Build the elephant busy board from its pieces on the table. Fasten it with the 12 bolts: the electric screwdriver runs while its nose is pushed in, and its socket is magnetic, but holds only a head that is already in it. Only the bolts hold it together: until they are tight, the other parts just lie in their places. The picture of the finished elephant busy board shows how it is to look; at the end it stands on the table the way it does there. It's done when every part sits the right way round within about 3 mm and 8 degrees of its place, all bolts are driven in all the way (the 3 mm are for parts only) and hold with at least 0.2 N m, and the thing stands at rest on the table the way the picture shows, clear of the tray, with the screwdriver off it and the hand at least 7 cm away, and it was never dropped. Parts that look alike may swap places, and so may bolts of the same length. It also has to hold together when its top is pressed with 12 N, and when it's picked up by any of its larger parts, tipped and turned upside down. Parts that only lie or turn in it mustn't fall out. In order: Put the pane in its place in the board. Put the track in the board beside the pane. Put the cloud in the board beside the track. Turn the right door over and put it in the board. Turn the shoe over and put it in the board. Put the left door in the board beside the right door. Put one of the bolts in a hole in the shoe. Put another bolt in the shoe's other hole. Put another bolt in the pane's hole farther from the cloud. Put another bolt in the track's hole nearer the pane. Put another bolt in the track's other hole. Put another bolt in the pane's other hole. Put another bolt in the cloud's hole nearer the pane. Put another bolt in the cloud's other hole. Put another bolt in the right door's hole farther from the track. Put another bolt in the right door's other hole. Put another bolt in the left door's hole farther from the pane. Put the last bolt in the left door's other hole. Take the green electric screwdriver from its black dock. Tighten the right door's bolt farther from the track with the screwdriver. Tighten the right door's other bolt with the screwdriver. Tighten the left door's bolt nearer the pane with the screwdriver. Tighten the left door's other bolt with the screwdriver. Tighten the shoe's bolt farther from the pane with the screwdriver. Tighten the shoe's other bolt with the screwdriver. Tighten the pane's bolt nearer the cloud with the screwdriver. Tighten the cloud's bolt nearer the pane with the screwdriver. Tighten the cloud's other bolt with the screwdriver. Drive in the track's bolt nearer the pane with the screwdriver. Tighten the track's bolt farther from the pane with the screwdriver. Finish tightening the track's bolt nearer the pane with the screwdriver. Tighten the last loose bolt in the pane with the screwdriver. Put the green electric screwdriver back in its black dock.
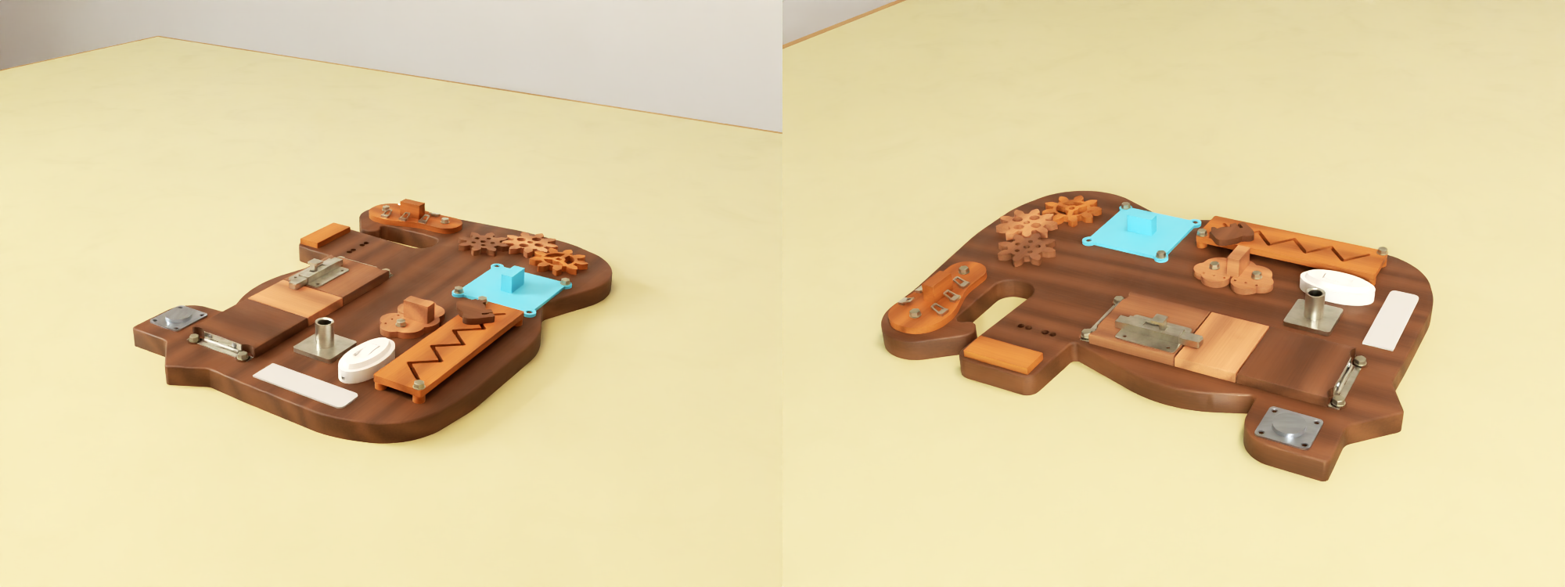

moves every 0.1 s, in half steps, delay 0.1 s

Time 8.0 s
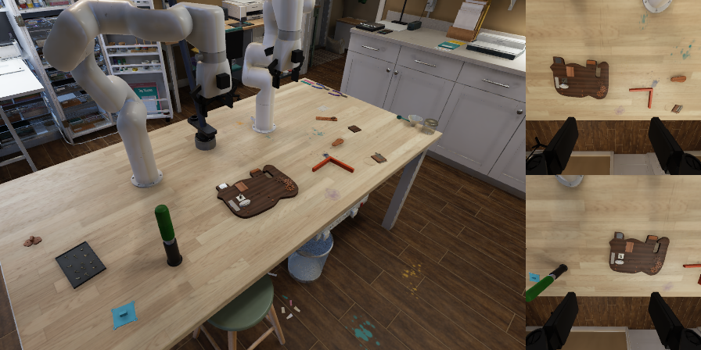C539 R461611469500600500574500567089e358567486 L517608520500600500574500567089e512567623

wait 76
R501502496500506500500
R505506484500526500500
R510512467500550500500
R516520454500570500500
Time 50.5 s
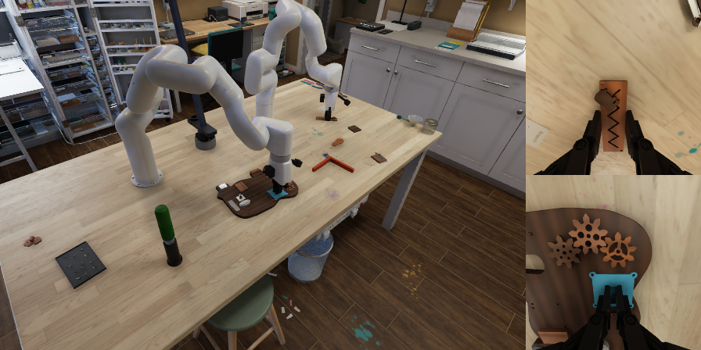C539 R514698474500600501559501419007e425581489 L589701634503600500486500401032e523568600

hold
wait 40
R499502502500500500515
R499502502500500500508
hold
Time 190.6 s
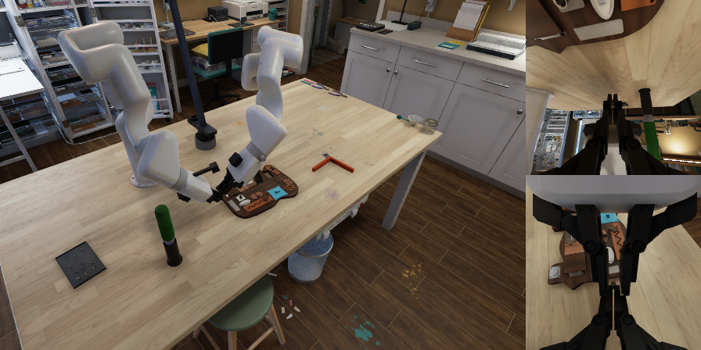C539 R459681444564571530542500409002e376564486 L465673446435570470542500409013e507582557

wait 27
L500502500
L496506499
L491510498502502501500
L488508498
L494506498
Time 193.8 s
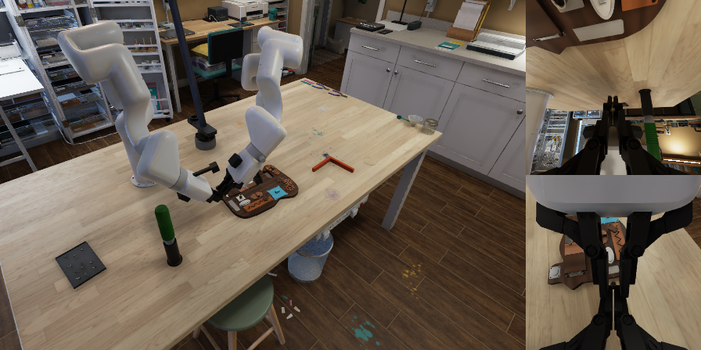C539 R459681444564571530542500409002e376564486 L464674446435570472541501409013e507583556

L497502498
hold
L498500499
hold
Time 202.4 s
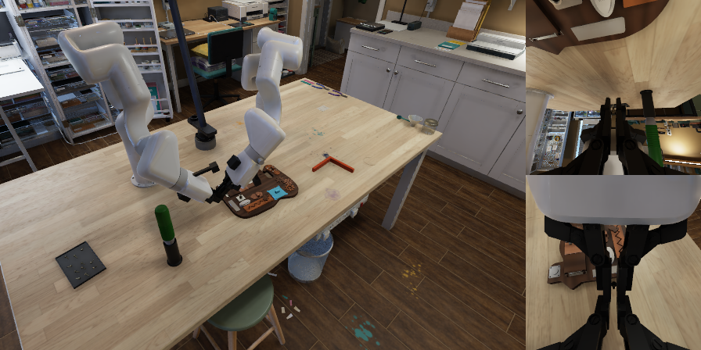C539 R459681444564571530542500409010e377564486 L463675446435570472541501409006e507584556

hold
R497496500
R481486492
R460472483499500502500 L503498502
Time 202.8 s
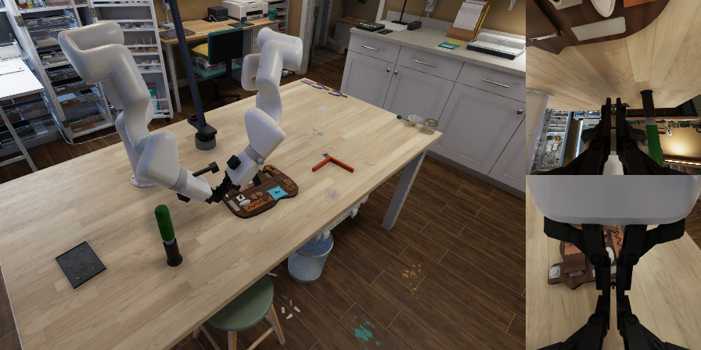C539 R459680444564571530542500409008e374564486 L463675446435570471541501409006e507583556

R439460477498504503500 L519490515501504493500
R428454479498508503500 L536480531501510483500
R419454474497514508500 L549488557507526459500
R410458465498522512500 L553512585511540437500
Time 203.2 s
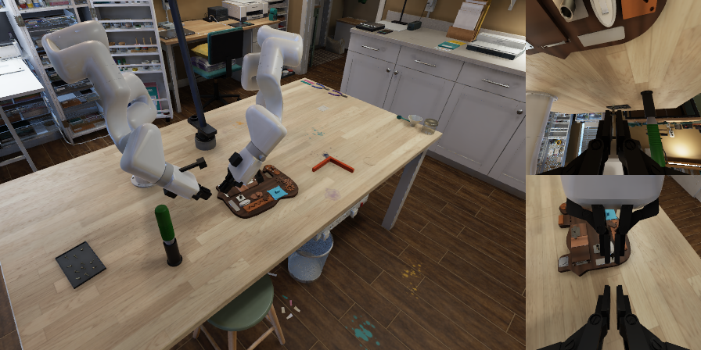C539 R444671439564573525537499407008e354567495 L469673452443579478533497406006e505579561

R412468450506534515500 L552522595509548433500
R410480436514546518500 L560526598508552438500
R410490434522560520500 L561528600507554452500
R406500438531570522500 L553524601505556465500
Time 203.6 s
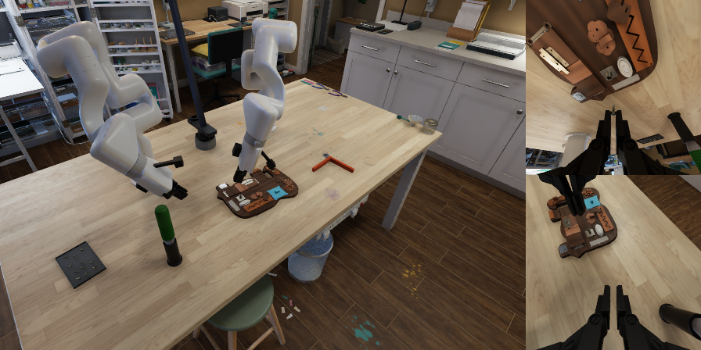C539 R426666427561579511506509401008e351570507 L481678472475597496496495400006e501573570

R406508448538580520500 L551522597503556480500
R406510454542586518500 L551522597505556491500
R412514466544588515500 L551522597508556503500
R418518471547590512500 L549522600510558510500
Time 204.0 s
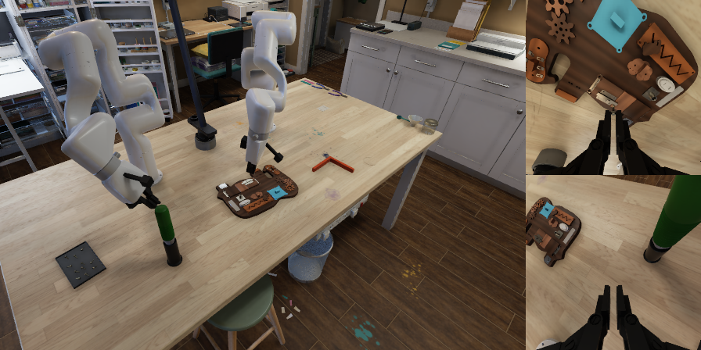C539 R407668418554584500448534421008e358568511 L491682492484598506457498410006e501568580

R425522479547590509500 L550522595516556518500
R431522484545588508500 L545522592524552521500
R434524486545592508500 L544524586529548525500
R442526490546590506500 L534526573529540525500
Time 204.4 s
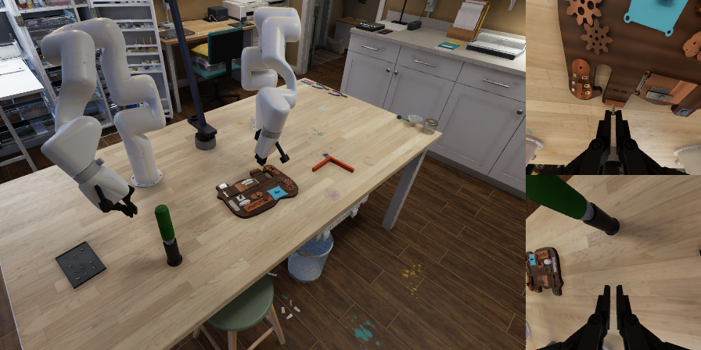C539 R392672414548588496414547481008e364566509 L500687510476593526427500432006e504568581

R445526489545590505500 L525528545520526516500
R447528483544592502500 L514530521509514507500
R450528466543592501500 L505524507
R453530450543590501500 L503516502
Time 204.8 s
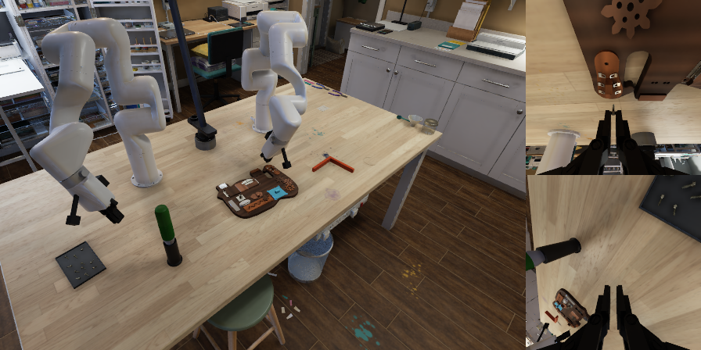C539 R381678410543590494424540552008e370564500 L504692517473588538419500441006e507570576

R459530439539584503500 L502508501501500498500
R461534436537580501500
R464534439530570501500 L500502500502500501500
R465536441527564501500
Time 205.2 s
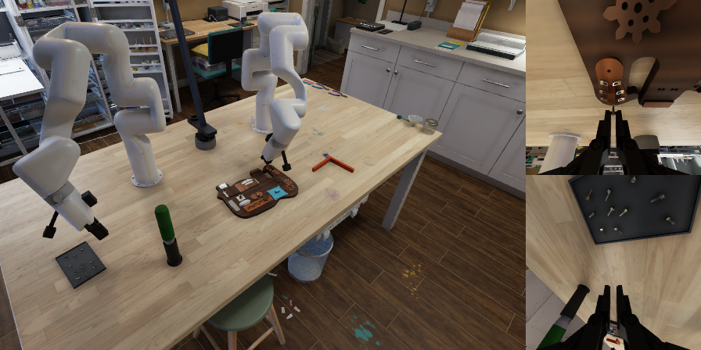C539 R374684399540591495461522589008e375565481 L504693517473588538419501441006e507571575

R465540444526562500500
R467540448523556500500
R471534459520546501500
R481522469513534500500
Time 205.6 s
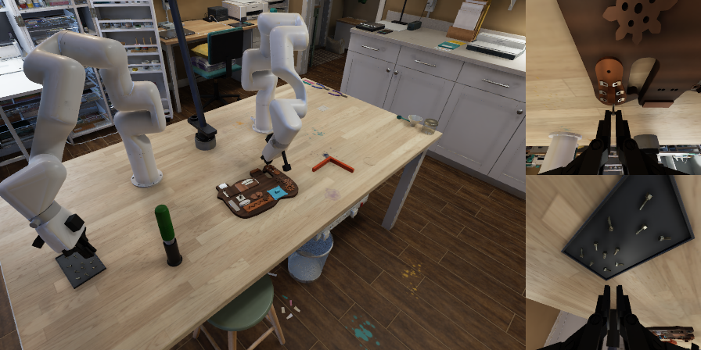C539 R367692388538592496501504600008e378570465 L504693517473588539419501441006e507571575

R490512484507518501500
hold
hold
hold
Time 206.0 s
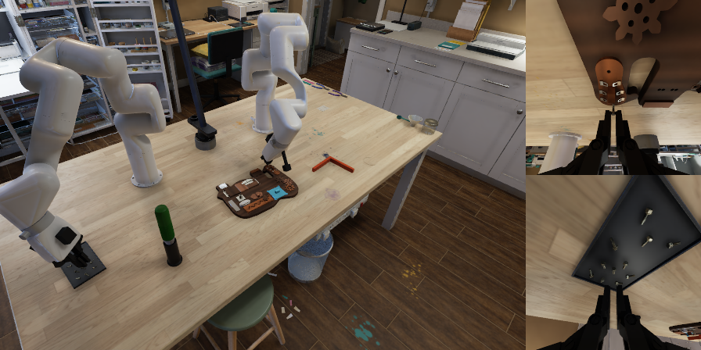C539 R365694385537593496513499599008e379572462 L504693517473588539419501441006e508571575

hold
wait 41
L500506500
L502512501
L502512501
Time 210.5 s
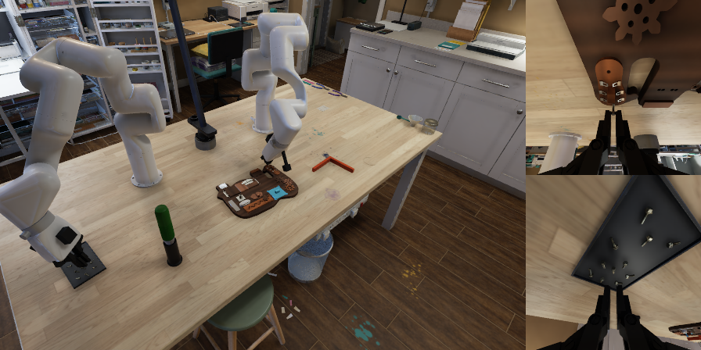C539 R365694385537593496512499599008e379572462 L504694517473588539419501441006e508571574

hold
L500502500
hold
hold
hold
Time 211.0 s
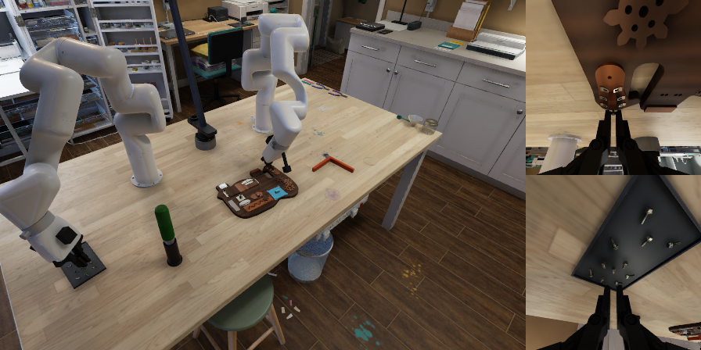C539 R365694385537593496512499599008e379572462 L504695517473588539419501441006e508571574

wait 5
L500504500
L500510500
L500510500
hold
hold
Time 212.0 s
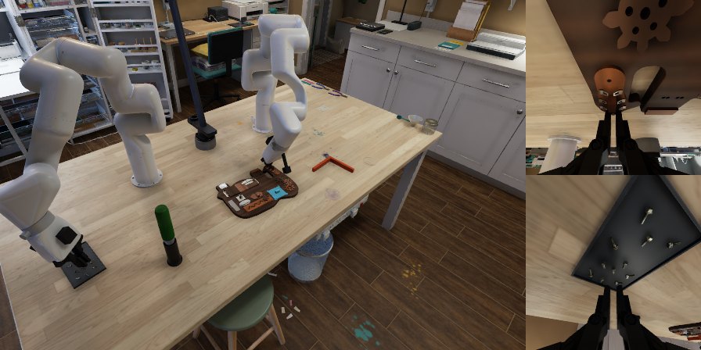C539 R365694385537593496512499599008e379572462 L504696517473588539419501441006e508572573

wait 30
R499508502500502500500
R497520500
R499526502
R500520500
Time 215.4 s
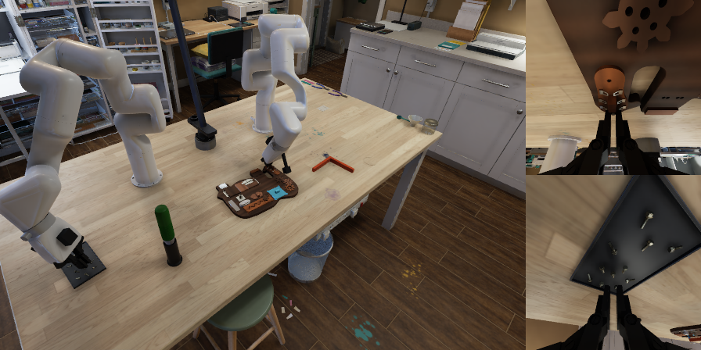C539 R365697385537593496513499599008e379573460 L504696517473588539419501441006e508572573

R500514500
R502512501500502500500
R501508498
hold
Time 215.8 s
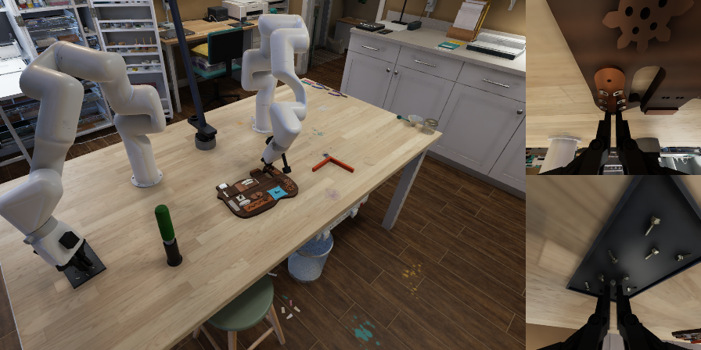C539 R365700385537593495514499599008e379574458 L504696517473588539419501441006e508572573

R498502499
R500502500
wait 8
R500502500
hold
hold
hold
hold
hold
hold
hold
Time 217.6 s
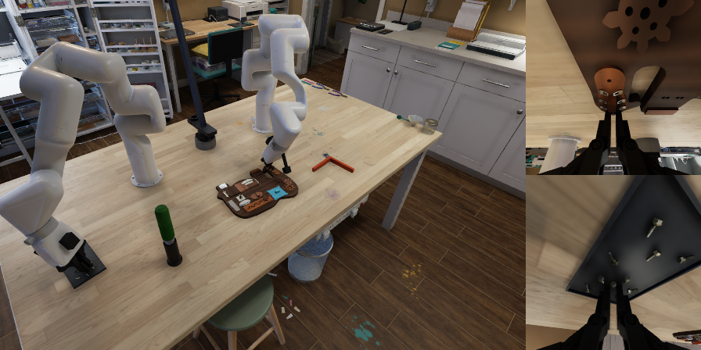C539 R365700385537593495514499599008e379574458 L504696517473588539419501441006e508572573

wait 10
R500502500500500500495
hold
hold
hold
hold
hold
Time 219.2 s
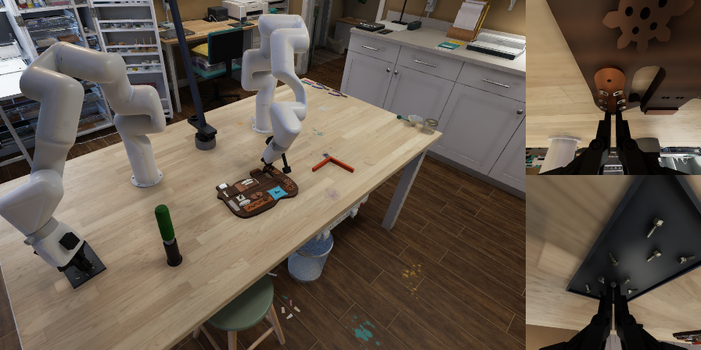C539 R365700385537593495514500599002e379574458 L504696517473588539419501441006e508572573

hold
hold
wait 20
L500502500498500499515
L500502500498500499505
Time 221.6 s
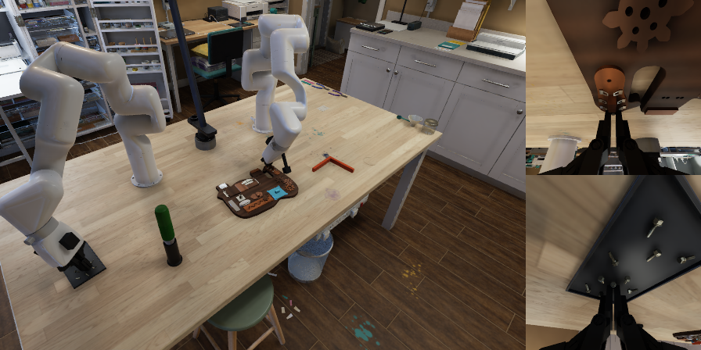C539 R365700385537593495514499599002e379574458 L504696517473588539419501441006e508572573

hold
hold
R502488504498496499500
R507464508496490499500
